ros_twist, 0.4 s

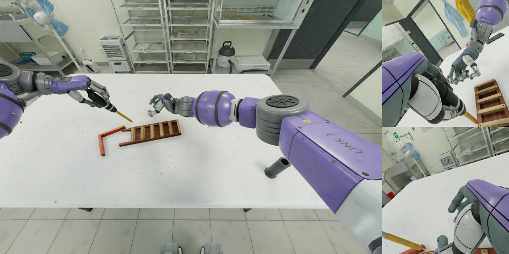R 612 199 908, -10 87 -49, 99 12 0, 29, tips 16 17 107, 16 77 108, 6 44 74, -10 40 66. L 557 343 994, 19 -37 -91, -44 79 -42, 22, tips 17 -25 125, 24 -63 125, 6 -61 126, -10 -43 56. Base. Head 0 50. Camera 164 1 1309, 64 0 -77, 0 -100 0

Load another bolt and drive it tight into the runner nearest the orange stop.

right_twist: {linear: {x: 0.000, y: 0.000, z: 0.000}, angular: {x: 0.00, y: 0.00, z: 0.00}}
right_gripper: {position: 0.029}
right_thumb: {thumb_x: 0.000, thumb_y: 0.000, thumb_z: 0.000}
right_index: {index_x: 0.000, index_y: 0.000, index_z: 0.000}
right_middle: {middle_x: 0.000, middle_y: 0.000, middle_z: 0.000}
right_ring: {ring_x: 0.000, ring_y: 0.000, ring_z: 0.000}
left_twist: {linear: {x: 0.027, y: 0.053, z: -0.091}, angular: {x: -0.01, y: 0.00, z: 0.00}}
left_gripper: {position: 0.007}
left_thumb: {thumb_x: -0.003, thumb_y: 0.002, thumb_z: 0.001}
left_index: {index_x: 0.000, index_y: 0.000, index_z: 0.000}
left_middle: {middle_x: 0.000, middle_y: 0.000, middle_z: 0.000}
left_ring: {ring_x: 0.000, ring_y: 0.000, ring_z: 0.000}
cmd_vel: {linear: {x: 0.000, y: 0.000}, angular: {z: 0.000}}
head: {pan: 0.00, tilt: 0.00}
